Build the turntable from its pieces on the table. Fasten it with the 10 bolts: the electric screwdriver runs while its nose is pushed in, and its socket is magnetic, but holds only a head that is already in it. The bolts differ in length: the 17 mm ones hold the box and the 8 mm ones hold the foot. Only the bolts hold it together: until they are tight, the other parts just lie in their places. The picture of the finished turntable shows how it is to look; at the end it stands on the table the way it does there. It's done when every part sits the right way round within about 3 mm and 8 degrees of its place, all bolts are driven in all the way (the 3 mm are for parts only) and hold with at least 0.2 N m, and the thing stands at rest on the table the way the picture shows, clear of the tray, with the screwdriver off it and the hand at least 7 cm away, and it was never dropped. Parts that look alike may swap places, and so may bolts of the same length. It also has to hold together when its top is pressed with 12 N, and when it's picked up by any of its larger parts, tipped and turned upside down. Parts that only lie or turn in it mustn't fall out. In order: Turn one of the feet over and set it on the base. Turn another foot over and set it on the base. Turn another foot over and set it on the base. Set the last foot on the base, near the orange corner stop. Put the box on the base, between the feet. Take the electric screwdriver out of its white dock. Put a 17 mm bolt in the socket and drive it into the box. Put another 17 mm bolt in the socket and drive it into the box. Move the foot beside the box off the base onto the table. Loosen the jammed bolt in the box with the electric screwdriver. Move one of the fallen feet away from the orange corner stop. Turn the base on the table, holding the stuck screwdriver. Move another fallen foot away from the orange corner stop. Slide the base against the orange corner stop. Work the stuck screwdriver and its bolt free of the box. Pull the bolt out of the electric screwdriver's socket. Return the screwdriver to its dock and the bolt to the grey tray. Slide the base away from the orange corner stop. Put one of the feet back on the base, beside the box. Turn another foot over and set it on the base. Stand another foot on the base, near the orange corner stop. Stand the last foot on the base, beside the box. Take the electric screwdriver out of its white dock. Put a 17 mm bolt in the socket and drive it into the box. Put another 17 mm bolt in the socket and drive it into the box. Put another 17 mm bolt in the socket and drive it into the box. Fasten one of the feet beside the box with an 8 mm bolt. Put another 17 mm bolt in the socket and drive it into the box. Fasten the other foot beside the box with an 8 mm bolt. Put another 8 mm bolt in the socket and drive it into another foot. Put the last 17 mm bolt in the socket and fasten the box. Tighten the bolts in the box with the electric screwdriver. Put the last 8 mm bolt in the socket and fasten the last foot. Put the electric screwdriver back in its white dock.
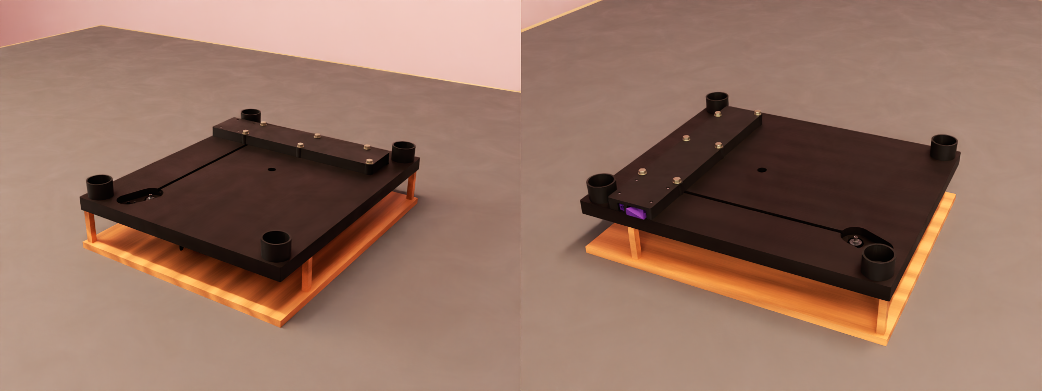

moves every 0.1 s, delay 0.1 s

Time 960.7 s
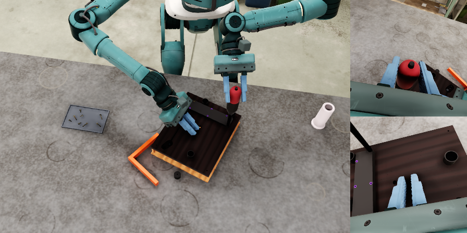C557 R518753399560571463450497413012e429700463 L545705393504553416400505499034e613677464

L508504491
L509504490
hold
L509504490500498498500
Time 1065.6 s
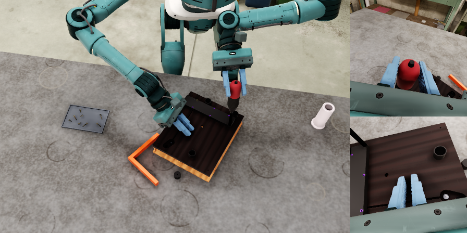C557 R514753398561570463451497413011e426700466 L546704397508539408400508495034e613678464

hold
hold
hold
hold
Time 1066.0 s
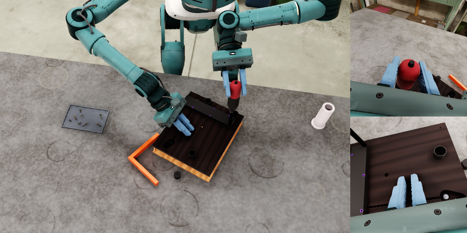C557 R514753398561570463451497413011e426700466 L546704397508539408400508495034e613678464

hold
hold
hold
hold
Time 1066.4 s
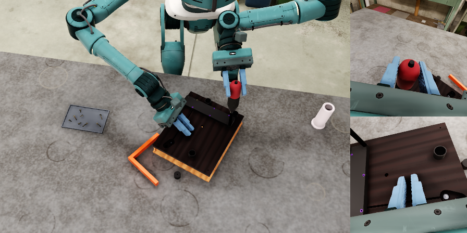C557 R514753398561570463451497413011e426700466 L546704397508539408400508495034e613678464

hold
hold
hold
hold
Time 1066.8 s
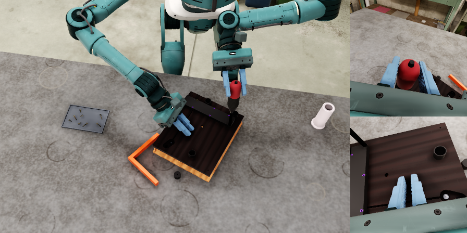C557 R514753398561570463451497413011e426700466 L546704397508539408400508495034e613678464

hold
hold
hold
hold
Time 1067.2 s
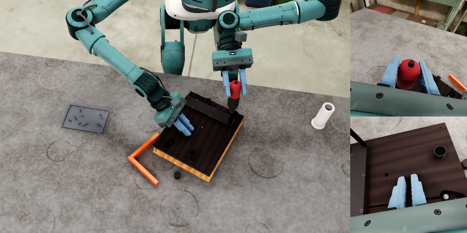C557 R514753398561570463451497413011e426700466 L546704397508539408400508495034e613678464

hold
hold
hold
hold
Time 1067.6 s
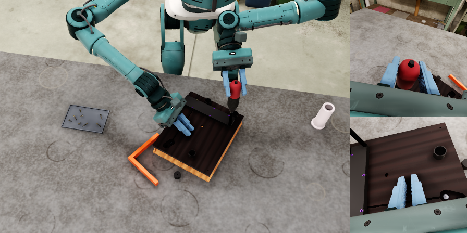C557 R514753398561570463451497413011e426700466 L546704397508539408400508495034e613678464

hold
hold
hold
hold
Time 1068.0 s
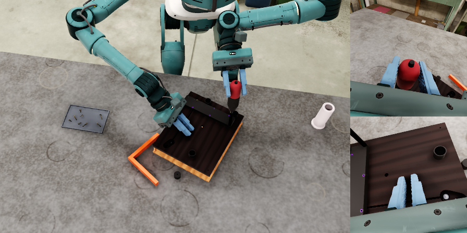C557 R514753398561570463451497413011e426700466 L546704398508539408400508495034e613678464

hold
hold
hold
hold
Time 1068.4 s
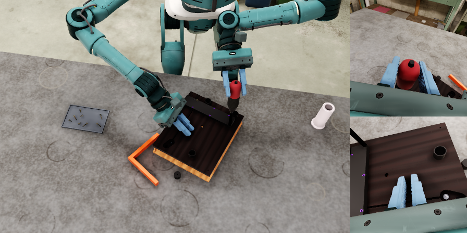C557 R514753398561570463451497413011e426700466 L546704397508539408400508495034e613678464

hold
hold
hold
hold
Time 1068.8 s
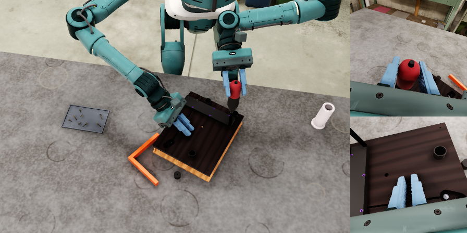C557 R514753398561570463451497413011e426700466 L546704398508539408400508495034e613678464

hold
hold
hold
hold
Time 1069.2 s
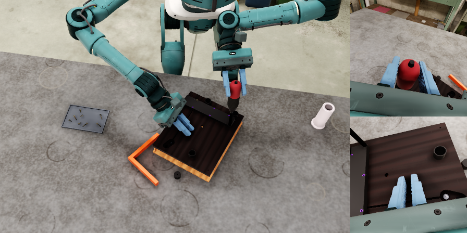C557 R514753398561570463451497413011e426700466 L546704398508539408400508495034e613678464

hold
hold
hold
hold
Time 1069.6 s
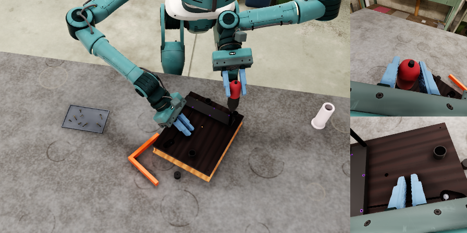C557 R514753398561570463451497413011e426700466 L546704398508539408400508495034e613678464

hold
hold
hold
hold
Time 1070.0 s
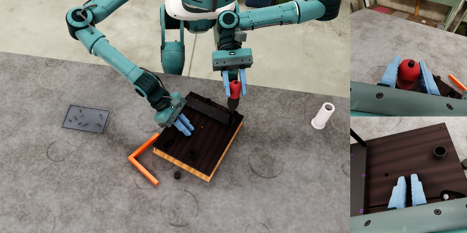C557 R514753398561570463451497413011e426700466 L546704398508539408400508495034e613678464

hold
hold
hold
hold
